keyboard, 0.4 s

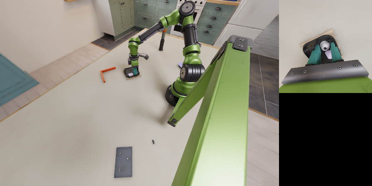R -37 505 582, 0 100 3, 13 3 -99, 34. Camera 1297, 0 81 59, 100 0 0

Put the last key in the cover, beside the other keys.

> a10 r47 s33 x4
